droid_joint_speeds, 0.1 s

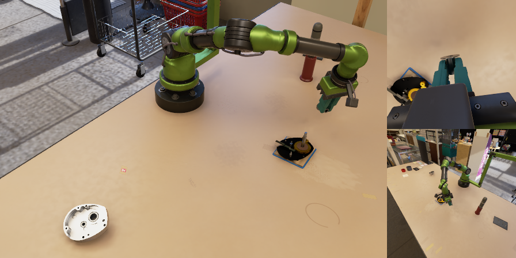R joints 20 60 65 78 -67 94 -132, 444 169 86, -22 14 -97, 54 84 0, 14. Camera 749 -820 841, -48 57 -66, 77 64 0

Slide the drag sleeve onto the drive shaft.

[0.03, -0.61, -0.08, 0.52, -0.32, -0.39, 0.79, 1.00]
